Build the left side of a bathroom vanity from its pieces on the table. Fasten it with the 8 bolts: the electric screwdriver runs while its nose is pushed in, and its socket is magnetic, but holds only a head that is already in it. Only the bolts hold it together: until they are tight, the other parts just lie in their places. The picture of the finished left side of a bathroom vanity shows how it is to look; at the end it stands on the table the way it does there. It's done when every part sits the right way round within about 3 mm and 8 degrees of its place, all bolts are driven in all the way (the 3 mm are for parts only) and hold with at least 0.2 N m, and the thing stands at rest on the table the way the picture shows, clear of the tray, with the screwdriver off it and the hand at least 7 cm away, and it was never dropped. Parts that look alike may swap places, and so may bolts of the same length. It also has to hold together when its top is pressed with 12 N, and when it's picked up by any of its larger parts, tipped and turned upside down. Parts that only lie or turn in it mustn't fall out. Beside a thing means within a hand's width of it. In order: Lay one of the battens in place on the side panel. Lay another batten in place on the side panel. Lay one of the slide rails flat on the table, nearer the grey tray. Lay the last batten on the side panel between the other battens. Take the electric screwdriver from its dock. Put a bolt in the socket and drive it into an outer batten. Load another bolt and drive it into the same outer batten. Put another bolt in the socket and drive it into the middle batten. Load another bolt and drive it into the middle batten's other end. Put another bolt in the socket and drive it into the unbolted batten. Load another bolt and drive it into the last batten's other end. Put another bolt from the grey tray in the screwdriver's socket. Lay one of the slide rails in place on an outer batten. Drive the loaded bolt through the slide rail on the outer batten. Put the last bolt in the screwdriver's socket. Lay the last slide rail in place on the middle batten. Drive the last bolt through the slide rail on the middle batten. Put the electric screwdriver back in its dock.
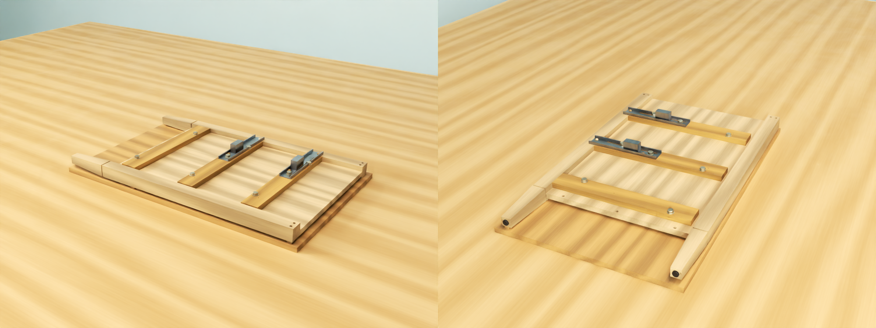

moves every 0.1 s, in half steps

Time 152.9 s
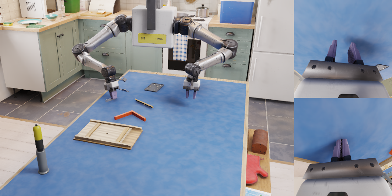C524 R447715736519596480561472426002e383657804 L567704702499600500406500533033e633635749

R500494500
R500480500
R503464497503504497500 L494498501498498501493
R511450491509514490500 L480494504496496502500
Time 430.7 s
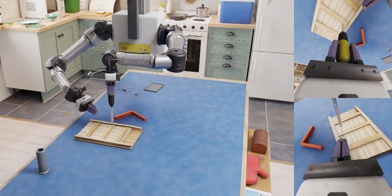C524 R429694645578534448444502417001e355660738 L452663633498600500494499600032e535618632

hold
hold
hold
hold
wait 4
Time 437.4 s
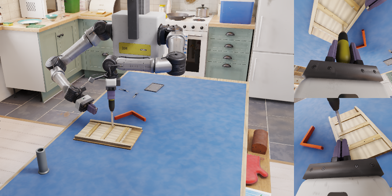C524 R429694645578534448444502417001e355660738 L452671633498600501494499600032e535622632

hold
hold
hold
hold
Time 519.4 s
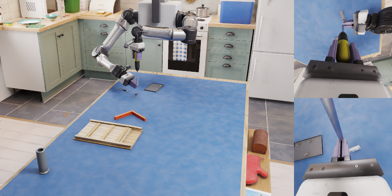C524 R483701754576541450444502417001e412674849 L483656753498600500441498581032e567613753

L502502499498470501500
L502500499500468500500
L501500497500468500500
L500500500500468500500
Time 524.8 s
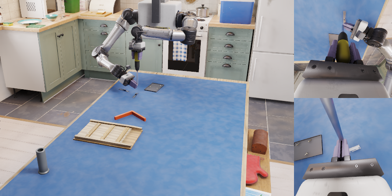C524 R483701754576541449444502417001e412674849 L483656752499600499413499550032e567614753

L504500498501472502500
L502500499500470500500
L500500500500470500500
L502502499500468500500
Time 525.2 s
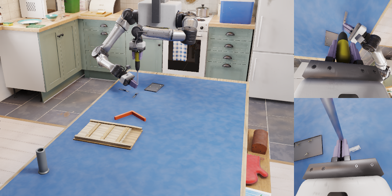C524 R483701754576541449444502417001e411674849 L483656751498600499405499530032e567614753

L502502499500468500500
L502500499500468500500
L500500500500470500500
L500500500500480500500
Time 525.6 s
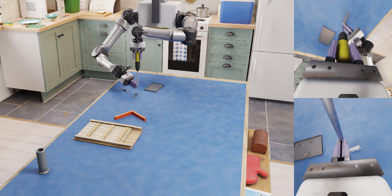C524 R483701754576541449444502417001e411674849 L484656751499600498400499509032e567615753

L500500500500498500500
R500500500 L497498499499510503500
Le502494499
R500500500 L500498500500498500500
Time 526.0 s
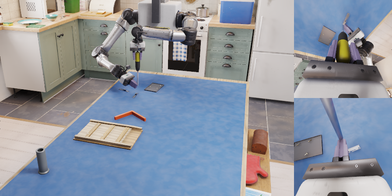C524 R483700754576541449444502417000e411674849 L484656751499600498400500507032e567615753

hold
hold
hold
hold
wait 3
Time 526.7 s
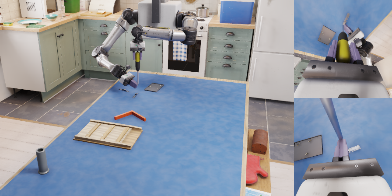C524 R483700754576541449444502417000e411674849 L484656751500600498400500506032e567614753

hold
hold
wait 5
R500500500500500500514
R500500500500500500510
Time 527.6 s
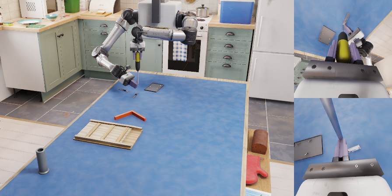C524 R483701754576541449444502417000e411674849 L484656751499600499400500506032e567614753

hold
hold
hold
hold
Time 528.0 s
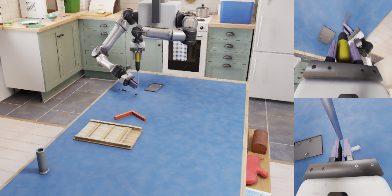C524 R483701754576541449444502417009e411674849 L484656751499600499400500506032e567614753

hold
R499502498
R499508498
R500514500
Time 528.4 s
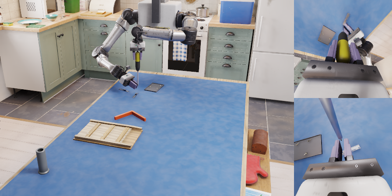C524 R483702754576541449444502417009e412674849 L484656751499600499400500506032e567614753

R501518502
R500516500
R500512500
R500508500
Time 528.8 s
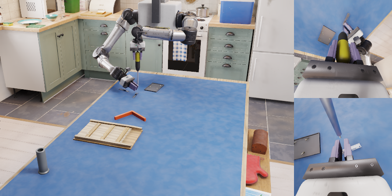C524 R483705754576541449444502417009e413675849 L484656751499600499400500506032e567614753

hold
hold
hold
hold
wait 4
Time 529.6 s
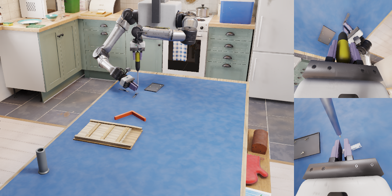C524 R483705754576541449444502417009e413676850 L484656751499600499400500506032e567614753

hold
hold
hold
hold
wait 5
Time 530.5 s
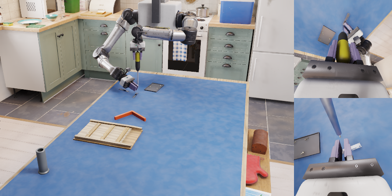C524 R483705754576541449444502417009e413676850 L484656751499600499400500506032e567614753

hold
hold
hold
hold
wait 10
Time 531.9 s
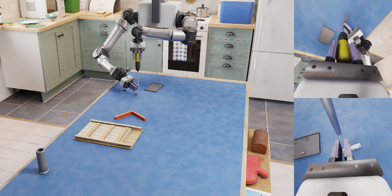C524 R483705754576541449444502417009e413676850 L484656751499600499400500506032e567614753

hold
hold
hold
hold
R498500501 L502494499
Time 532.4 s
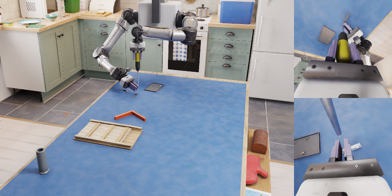C524 R483705754576541449444502417009e413676850 L484656751499600499400500506032e567614753

R492504508498498505500 L504484498
R492506512494494511503 L516478497
R506504513489488524500 L546484491
R523502512485480535500 L576494485
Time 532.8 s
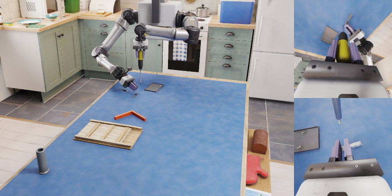C524 R483706757573548452450489414009e411674850 L491653750499600498400499506032e572613752

R532500513481474541500 L593500479
R532500513479472542500 L596504481500500500500
R530500513481468543500 L597506482
R530500515483466542500 L600504483
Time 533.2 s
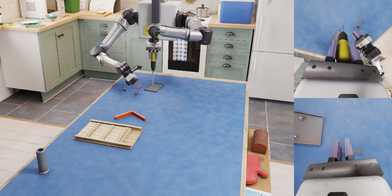C524 R490706759567562458474467409012e411670843 L509654746499600498400499506032e592615753

R532498514485466541500 L599502482
R532498514484464539500 L597504482498500501500
R530498513486460539500 L596506481
R530498515490458537500 L594504481
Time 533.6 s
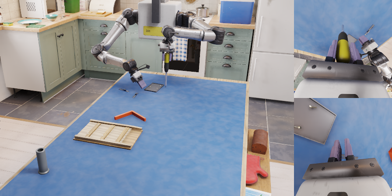C524 R498706763554578469517453413012e413666834 L534655742498600497400499506032e613616758

R530498515492458536500 L582502484e572492530
R530498513492458536500e522472449 L564502488
R529498516493456534500 L544500490
R528496514494454533500 L525498493500502500500
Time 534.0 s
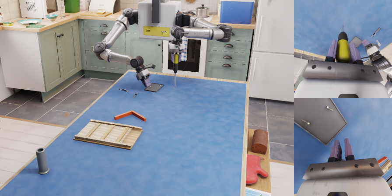C524 R504706767541589479555458428012e418659823 L546656739499600497400499506032e626613764

R529500516498452531500
R530496515499452529500
R530496513501452528500
R528496514503450527500 L502498499
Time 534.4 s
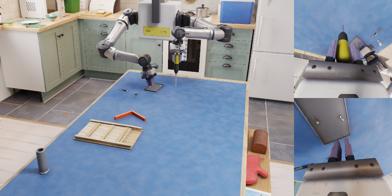C524 R510705770528596490582471451012e426653812 L547656739499600497400499507032e627614764

R529496516507450525500 L502498499
R529496516508450523500
R530496515509450522500
R528494514511452519500
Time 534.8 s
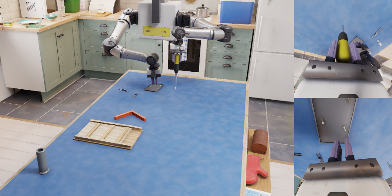C524 R516704773511599503598489485012e437647803 L547656739499600497400499507032e627614764

R524496511511458515500
R519496509509466511500
R515498509508476508500
R509498505504484505500
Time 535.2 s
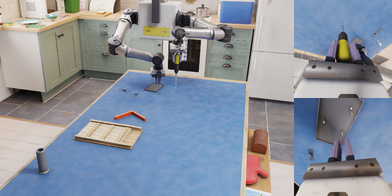C524 R520704775500599512599499513012e445643799 L547656739499600497400499507032e627614764

hold
hold
R502500499
R502500499
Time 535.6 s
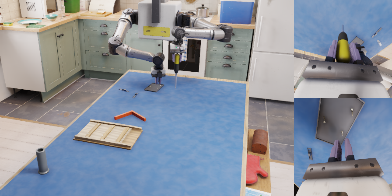C524 R521704776499599512599499515012e446643798 L547656739499600497400499507032e627614764

hold
hold
hold
hold
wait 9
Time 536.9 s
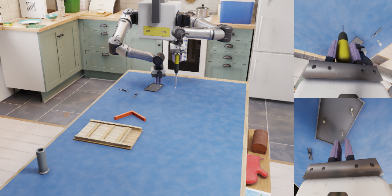C524 R521704776499599512599499514012e446643798 L547656739499600497400499507032e627614764

hold
hold
hold
hold
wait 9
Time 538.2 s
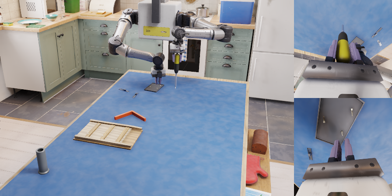C524 R521704776499599512599499514012e446643798 L547656739499600497400499507032e627614764

hold
hold
hold
hold
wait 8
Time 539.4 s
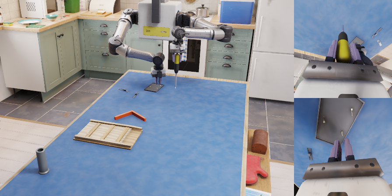C524 R521704776499599512599499514012e446643798 L547656739499600497400499507032e627614764

hold
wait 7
R499502503501498502503
R497508508501490502500
R494516518500480500500
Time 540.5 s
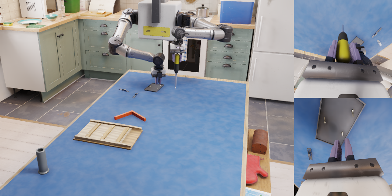C524 R520704776498599512598500518012e446643798 L547656739499600497400499507032e627614764

R490526528500468500500
R488534533500462500500
R492536527500468500500
R494534518500478500500
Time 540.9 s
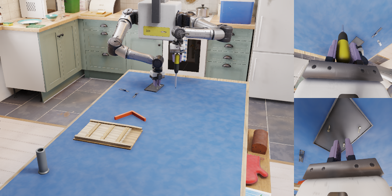C524 R518711783495599511591500541015e445645800 L547656739499600497400499507032e627614764

R497528508
R499520503
R500510500
hold
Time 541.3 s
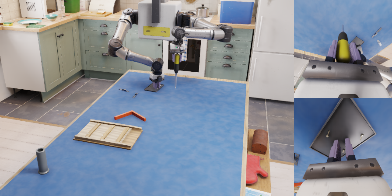C524 R518715784495599511589500545015e445647800 L547656739499600497400499507032e627614764

hold
hold
hold
hold
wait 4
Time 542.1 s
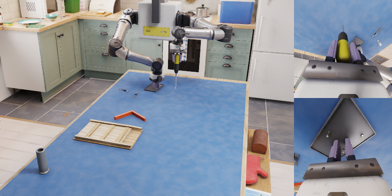C524 R518715784495599511589500545015e445647800 L547656739499600497400499507032e627614764

R499502498500500500484
hold
hold
hold
hold
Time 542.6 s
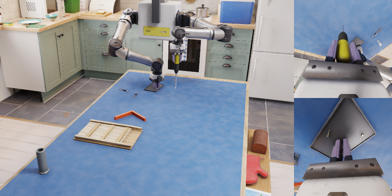C524 R518715784495599511589500545006e445647800 L547656739499600497400499507032e627614764

hold
hold
R499502503
R497500503
R496500506
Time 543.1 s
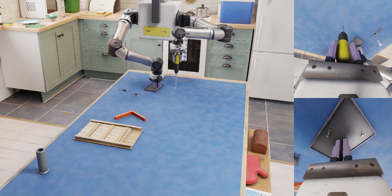C524 R518715784495599511589500545006e445647801 L547656739499600497400499507032e627614764

R495498509
R494498507
R497500503
R498500501
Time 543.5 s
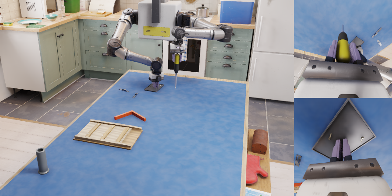C524 R516715785495599511589500545006e443647801 L547656739499600497400499507032e627614764

R500500500500500500515
R500500500500500500507
hold
hold
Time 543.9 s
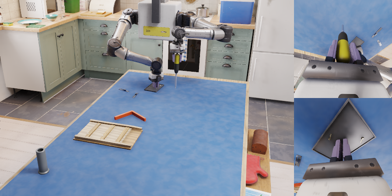C524 R516715785495599511589500545010e443647801 L547656739499600497400499507032e627614764

hold
hold
hold
hold
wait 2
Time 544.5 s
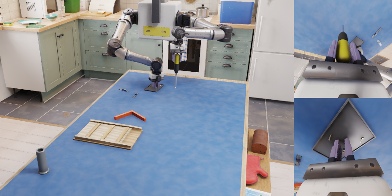C524 R516715785495599511589500545013e443647801 L547656739499600497400499507032e627614764

hold
hold
hold
hold
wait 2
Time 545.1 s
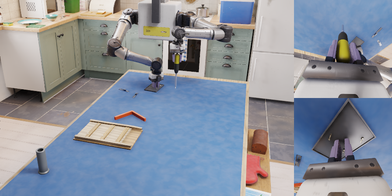C524 R516715785495599511589500545013e443647801 L547656739499600497400499507032e627614764

hold
hold
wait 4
R500496500
R500486500
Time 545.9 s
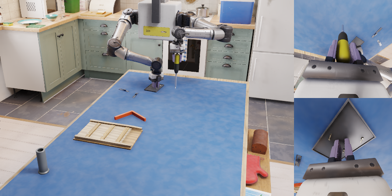C524 R516715785495599511589500545013e443647801 L547656739499600497400499507032e627614764

R500476496496504500497e496494500
R505472487486514497507
R508470479476522495500
R508472473468528492500
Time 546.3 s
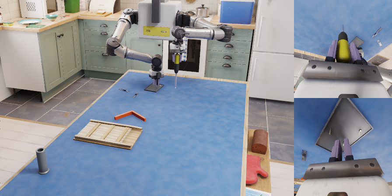C524 R517710784497600504592502538010e442645801 L547656739499600497400499507032e627614764

R507472471467530490500
R506476473471528488500
R506480478476522489500
R504488485483516492500
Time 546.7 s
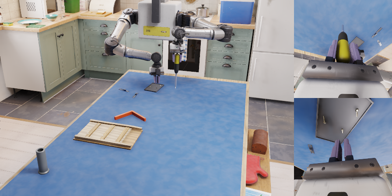C524 R519704778503598479599500516010e439645802 L547656739499600497400499507032e627614764

R502492490489510496500
hold
hold
hold
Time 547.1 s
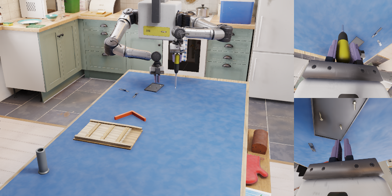C524 R519703776504597475599499512010e438645802 L547656739499600497400499507032e627614764

hold
hold
hold
hold
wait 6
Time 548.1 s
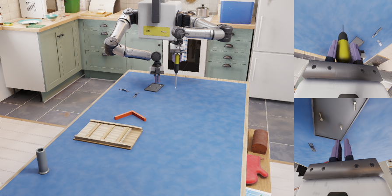C524 R519703777504597475599499512010e438645802 L547656739499600497400499507032e627614764

hold
hold
hold
hold
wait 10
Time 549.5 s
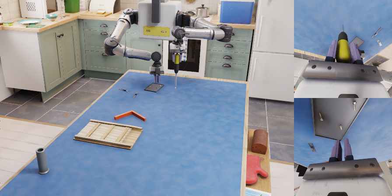C524 R519703777504597475599499512010e438645802 L547656739499600497400499507032e627614764

hold
hold
hold
hold
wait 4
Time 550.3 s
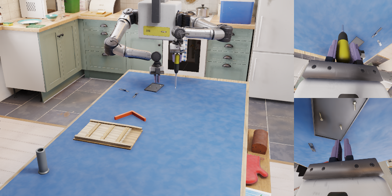C524 R519703777504597475599499512010e438645802 L547656739499600497400499507032e627614764

hold
hold
hold
hold
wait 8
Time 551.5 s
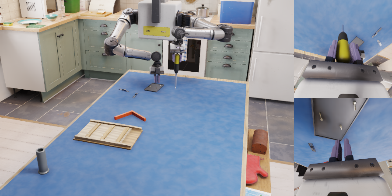C524 R519703777504597475599499512010e438645802 L547656739499600497400499507032e627614764

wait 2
R500502500
R500516500
R502532499500502500500
R500542500
